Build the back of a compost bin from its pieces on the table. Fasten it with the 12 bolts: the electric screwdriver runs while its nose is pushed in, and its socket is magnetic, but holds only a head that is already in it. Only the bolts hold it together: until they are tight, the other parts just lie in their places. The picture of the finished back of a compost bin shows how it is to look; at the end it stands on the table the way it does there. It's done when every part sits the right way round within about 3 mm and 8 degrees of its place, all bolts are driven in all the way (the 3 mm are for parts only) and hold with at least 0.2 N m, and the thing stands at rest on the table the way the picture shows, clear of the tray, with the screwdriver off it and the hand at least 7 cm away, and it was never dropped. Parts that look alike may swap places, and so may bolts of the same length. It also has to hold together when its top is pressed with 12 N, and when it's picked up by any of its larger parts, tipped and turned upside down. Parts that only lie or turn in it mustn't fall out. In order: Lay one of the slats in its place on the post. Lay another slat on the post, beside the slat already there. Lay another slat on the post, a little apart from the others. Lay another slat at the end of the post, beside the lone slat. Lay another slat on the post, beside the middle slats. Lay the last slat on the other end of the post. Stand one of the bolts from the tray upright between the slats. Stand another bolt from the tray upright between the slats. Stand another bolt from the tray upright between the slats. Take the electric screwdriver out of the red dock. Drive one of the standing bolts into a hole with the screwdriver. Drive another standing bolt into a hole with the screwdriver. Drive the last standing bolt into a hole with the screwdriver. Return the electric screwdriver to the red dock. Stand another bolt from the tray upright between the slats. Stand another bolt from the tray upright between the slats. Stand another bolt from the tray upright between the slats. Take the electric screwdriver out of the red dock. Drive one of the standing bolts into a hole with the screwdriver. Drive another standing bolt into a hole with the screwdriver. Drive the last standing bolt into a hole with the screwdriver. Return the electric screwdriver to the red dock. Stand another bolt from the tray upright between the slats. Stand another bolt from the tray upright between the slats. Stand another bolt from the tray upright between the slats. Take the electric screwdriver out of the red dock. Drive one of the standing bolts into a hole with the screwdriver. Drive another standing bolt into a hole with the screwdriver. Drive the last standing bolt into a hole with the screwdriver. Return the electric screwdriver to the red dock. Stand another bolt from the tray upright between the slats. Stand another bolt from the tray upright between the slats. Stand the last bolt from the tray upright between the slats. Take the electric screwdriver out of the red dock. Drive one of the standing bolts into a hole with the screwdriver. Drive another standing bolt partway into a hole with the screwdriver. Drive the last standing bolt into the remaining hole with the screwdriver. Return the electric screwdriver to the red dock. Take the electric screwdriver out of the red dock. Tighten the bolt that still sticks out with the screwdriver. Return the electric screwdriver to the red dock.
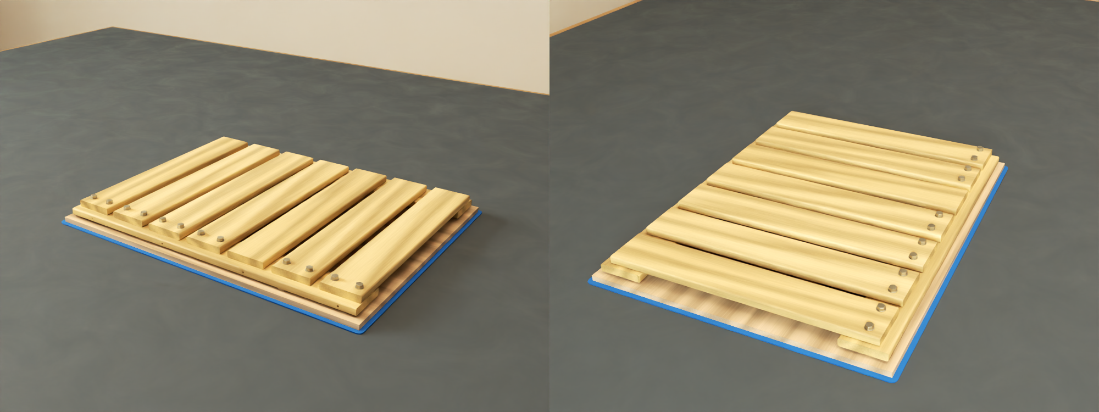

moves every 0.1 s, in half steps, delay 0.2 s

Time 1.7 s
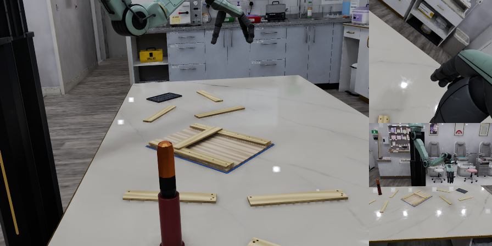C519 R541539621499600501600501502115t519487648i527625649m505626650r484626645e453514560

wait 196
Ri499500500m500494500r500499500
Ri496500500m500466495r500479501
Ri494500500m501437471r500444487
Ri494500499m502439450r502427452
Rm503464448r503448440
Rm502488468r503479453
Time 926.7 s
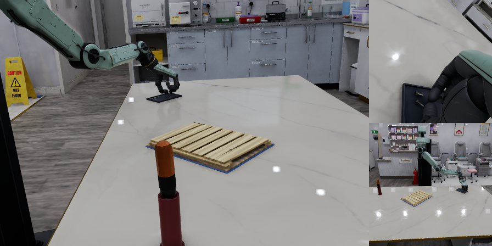C519 R472609693502600502597497523000t523545629i524568631m508553589r487548580e400545606

R497508510500514500500
R498506507500508500500
hold
R498502501
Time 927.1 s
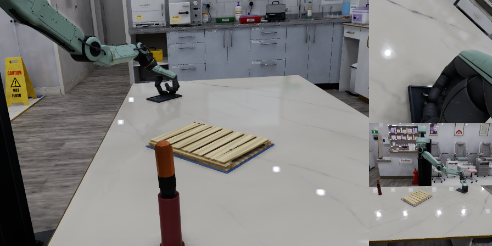C519 R472611695502600502599497513000t523545629i524568630m508553589r487548580e400539611

hold
hold
hold
hold
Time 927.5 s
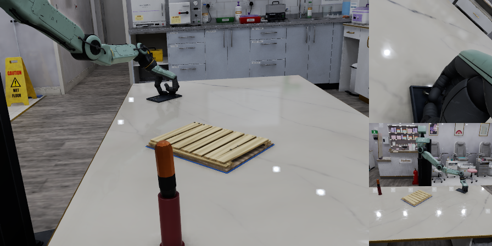C519 R471612695503600502599497513000t523545629i524568630m508553589r487548580e400539611

hold
hold
R501500502
hold
hold
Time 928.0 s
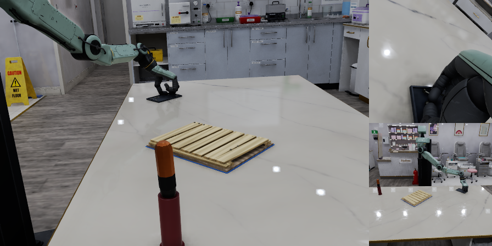C519 R471612695502600502599497513000t523545629i524568630m508553589r487548580e400539611

hold
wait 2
Re500506500
R499504498
R499506498e500508500
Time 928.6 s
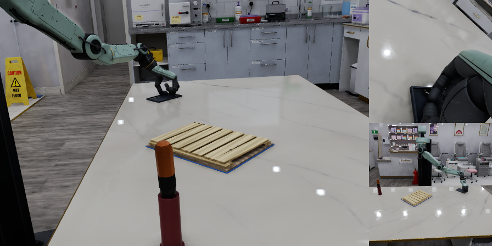C519 R471612696503600502599497513000t523545629i524568630m508553589r487548580e400539611

R500502500
hold
Rt499500500
hold
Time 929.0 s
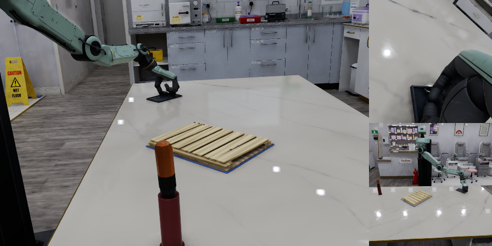C519 R471612696503600502599497513000t523545629i525568630m508553589r487548580e400540611

Rt499499500
Ri500501501
hold
hold
R500504500
Rt500500501
hold
hold
Ri499501501
Rt501500500
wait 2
